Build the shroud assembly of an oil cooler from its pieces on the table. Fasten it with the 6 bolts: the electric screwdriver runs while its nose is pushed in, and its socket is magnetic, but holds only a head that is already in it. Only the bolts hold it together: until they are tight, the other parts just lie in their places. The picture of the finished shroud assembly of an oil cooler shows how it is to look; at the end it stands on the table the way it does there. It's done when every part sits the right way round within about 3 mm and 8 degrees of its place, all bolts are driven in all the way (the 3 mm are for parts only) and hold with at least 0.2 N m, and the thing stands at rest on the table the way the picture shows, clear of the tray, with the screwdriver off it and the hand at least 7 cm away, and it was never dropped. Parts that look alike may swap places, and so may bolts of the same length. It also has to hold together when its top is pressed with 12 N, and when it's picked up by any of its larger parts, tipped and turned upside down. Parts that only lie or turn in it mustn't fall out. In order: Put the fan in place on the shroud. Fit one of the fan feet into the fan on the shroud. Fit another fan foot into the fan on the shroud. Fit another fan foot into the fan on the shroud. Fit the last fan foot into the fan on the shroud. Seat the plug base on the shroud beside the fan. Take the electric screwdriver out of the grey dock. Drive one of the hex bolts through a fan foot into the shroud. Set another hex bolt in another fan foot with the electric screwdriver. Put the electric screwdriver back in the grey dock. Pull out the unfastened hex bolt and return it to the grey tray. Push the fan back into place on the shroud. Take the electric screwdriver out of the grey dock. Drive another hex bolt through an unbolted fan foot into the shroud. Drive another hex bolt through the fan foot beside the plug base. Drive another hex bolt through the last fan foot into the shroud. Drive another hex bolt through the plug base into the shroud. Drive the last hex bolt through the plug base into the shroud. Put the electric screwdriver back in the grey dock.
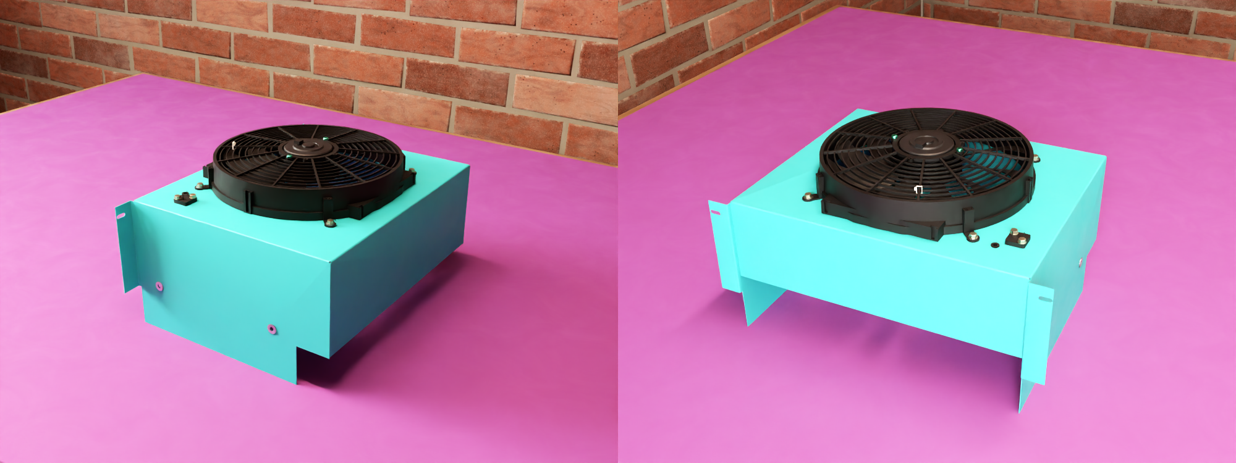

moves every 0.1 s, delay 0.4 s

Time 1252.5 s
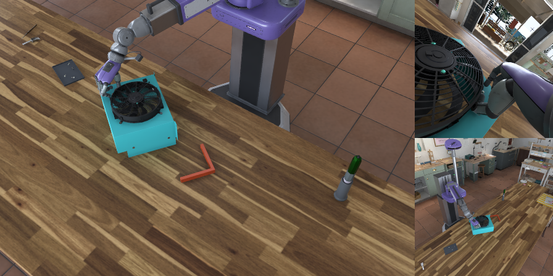C550 R404801553497598482443483420009t521527602i518564605m506536587r491531578l482532570e439753601

hold
Rt496496500
hold
hold
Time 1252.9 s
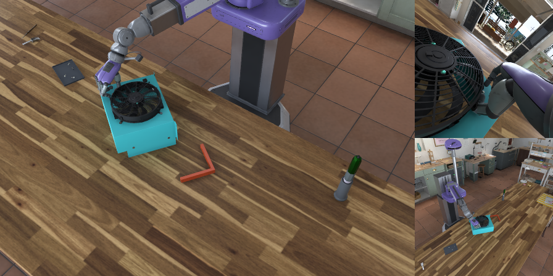C550 R404801553497598482443484420008t520527602i518564605m506536587r491531578l482532570e439753601

hold
hold
Rt496496500
hold
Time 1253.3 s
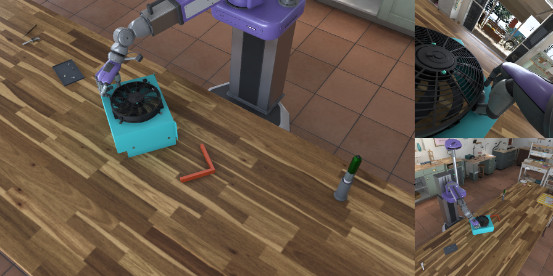C550 R404801553497598482442484420008t520527602i518564605m506536587r491531578l482532570e439753601

hold
hold
Rt495496500
hold
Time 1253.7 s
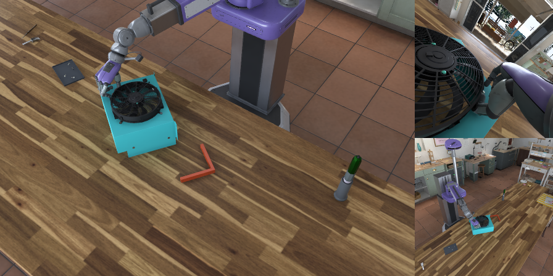C550 R404801553497598482442483420008t520527602i518564605m506536587r491531578l482532570e439753601

hold
hold
hold
hold
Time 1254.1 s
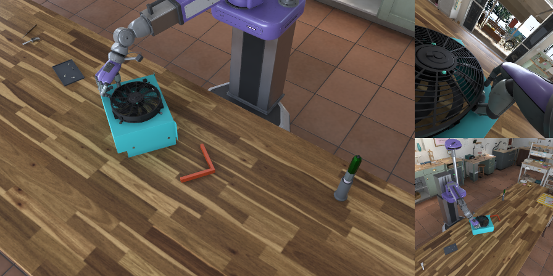C550 R404801553497598482442483420008t519527602i518564605m506536587r491531578l482532570e439753600

hold
hold
hold
hold
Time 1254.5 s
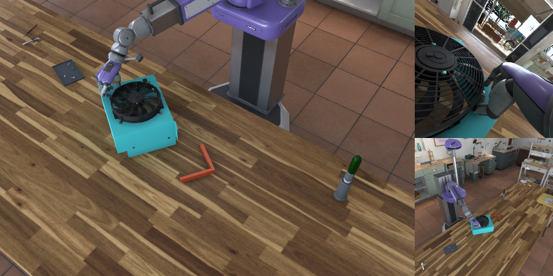C550 R404801553497598482442483420008t519527602i518564605m506536587r491531578l482532570e439753600

hold
hold
hold
hold
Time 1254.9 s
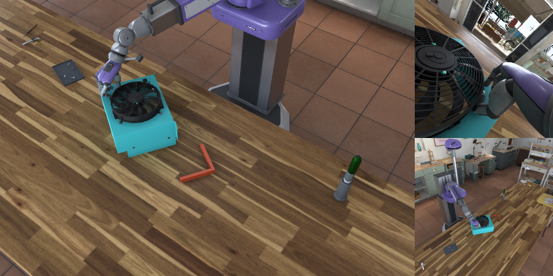C550 R404801553497598482442483420008t519527602i518564605m506536587r491531578l482532570e439753600

hold
hold
hold
hold
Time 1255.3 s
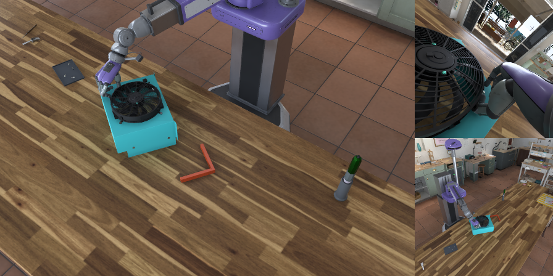C550 R404801553497598482442483420008t519527602i518564605m506536587r491531578l482532570e439753600

hold
hold
hold
hold
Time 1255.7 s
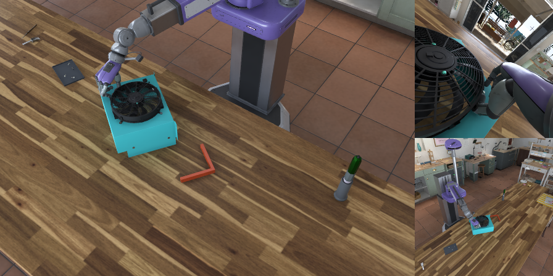C550 R404801553497598482442483420008t519527602i518564605m506536587r491531578l482532570e439753600

hold
hold
hold
hold
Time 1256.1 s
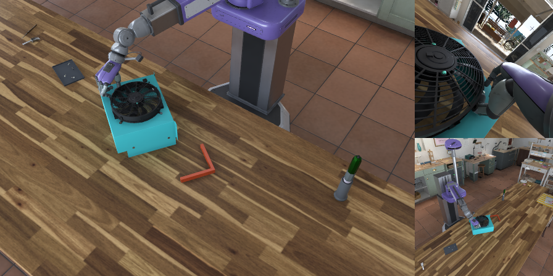C550 R404801553497598482442483420008t519527602i518564605m506536587r491531578l482532570e439753600

R497505502
R496506501
Rt495496500
hold
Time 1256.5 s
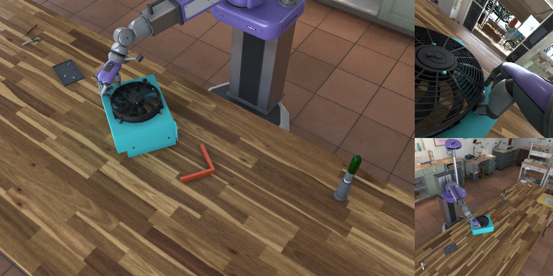C550 R404801553497598482442483420008t519527602i518564605m506536587r491531578l482532570e439753600

hold
hold
Rt494497500
hold
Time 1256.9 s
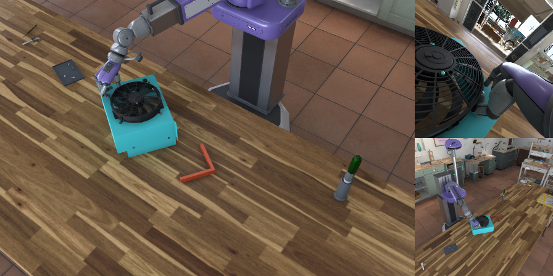C550 R404801553497598482442484420010t520526602i518564605m506536587r491531578l482532570e439753600

hold
hold
hold
hold
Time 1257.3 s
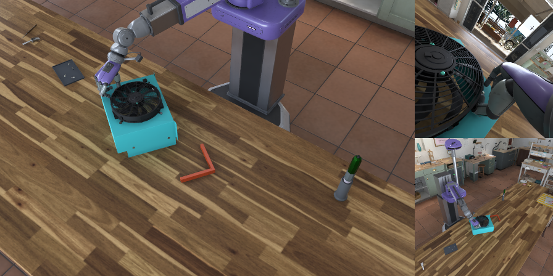C550 R404801553497598482442484420010t520525602i518564605m506536587r491531578l482532570e439753600

Rt493498499
hold
hold
hold
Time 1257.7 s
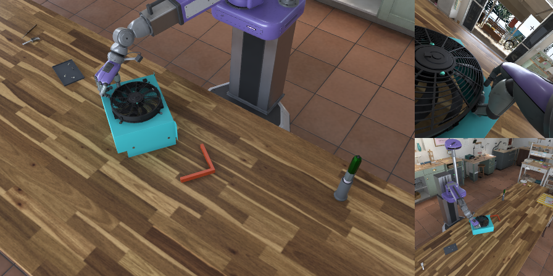C550 R404801553497598482442484420010t520525603i518564605m506536587r491531578l482532570e439753600

hold
hold
hold
hold
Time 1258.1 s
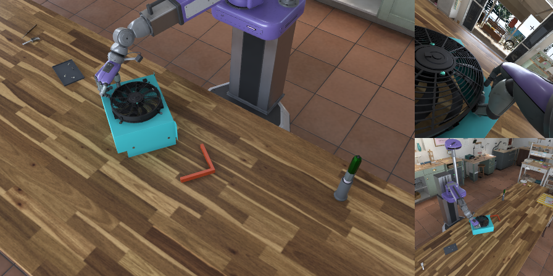C550 R404801553497598482442484420010t519525602i518564605m506536587r491531578l482532570e439753600

hold
hold
hold
hold
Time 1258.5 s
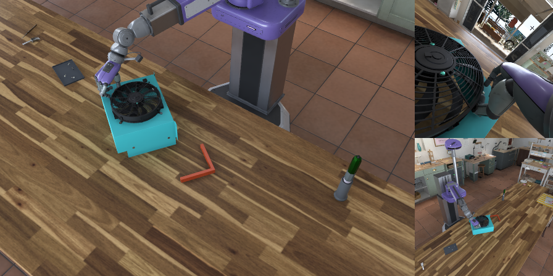C550 R404801553497598482442484420010t519525602i518564605m506536587r491531578l482532570e439753600

hold
hold
hold
hold
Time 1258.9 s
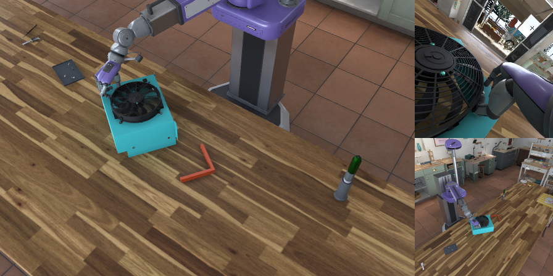C550 R404801553497598482442484420010t519525602i518564605m506536587r491531578l482532570e439753600

Rt493498499
hold
hold
hold
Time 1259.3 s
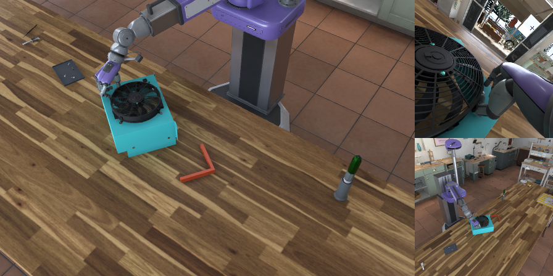C550 R404801553497598482442484420010t519525602i518564605m506536587r491531578l482532570e439753600

hold
hold
hold
hold
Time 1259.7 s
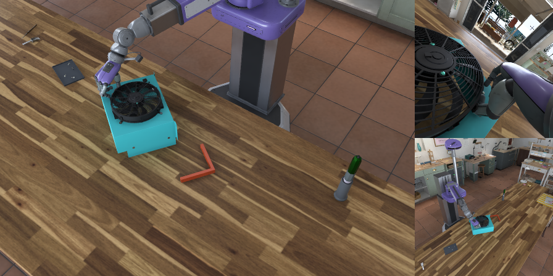C550 R404801553497598482442484420010t519526602i518564605m506536587r491531578l482532570e439753600

hold
hold
hold
hold
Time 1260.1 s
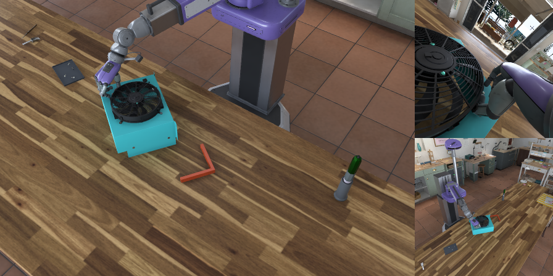C550 R404801553497598482442484420010t519526602i518564605m506536587r491531578l482532570e439753600

hold
hold
R497505502
R497503502
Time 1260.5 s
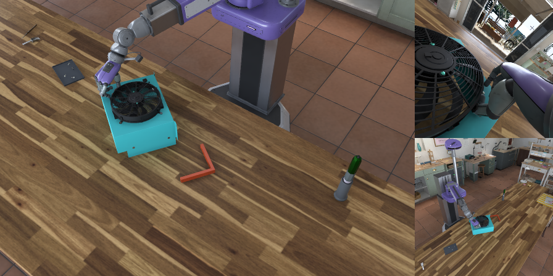C550 R404801553497598482442484420010t519526602i518564605m506536587r491531578l482532570e439753600

R498502502
R498501502
R499499501
R499497501
R500495501t500498500
R501495500t502501500
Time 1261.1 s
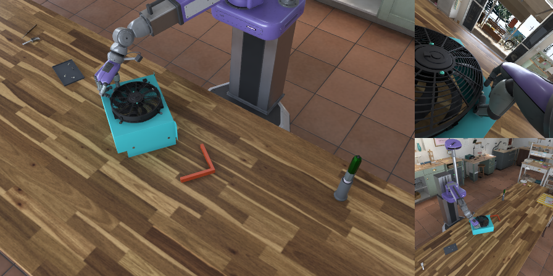C550 R403801553497598482442483420010t515526602i518564605m506536587r491531578l482532570e439753601

Rt504505500
Rt504506500
R500499501
hold
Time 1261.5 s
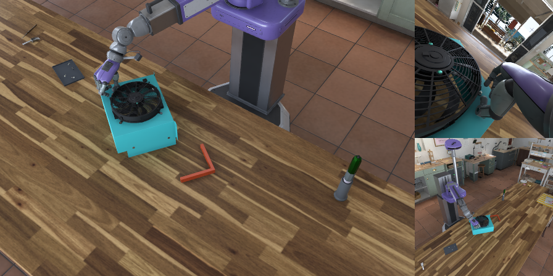C550 R403799553496598481443482420010t513525603i518564605m506536587r491531578l482532570e439752601

Rt500501501
hold
hold
hold
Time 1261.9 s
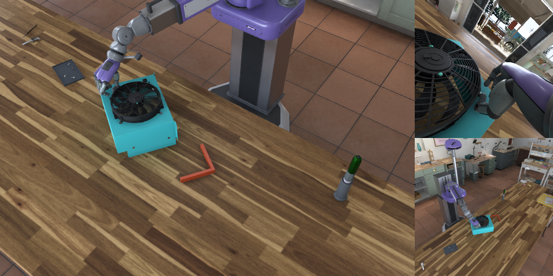C550 R403799553496598481443482420004t517531603i518564605m506536587r491531578l482532570e439752601

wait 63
R501500501502501500500
R502500502504501499500
R502501502
R502502502
R502502502
R501502501
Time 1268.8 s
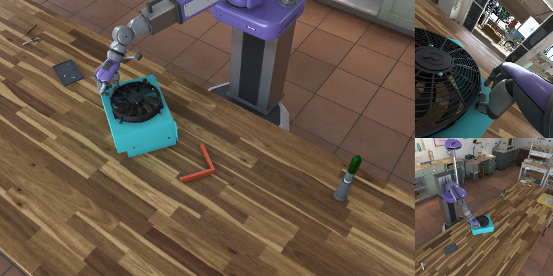C550 R403799554497599484442485420004t517532604i518564605m506536587r491531578l482532570e439751600

hold
R500501500
hold
hold
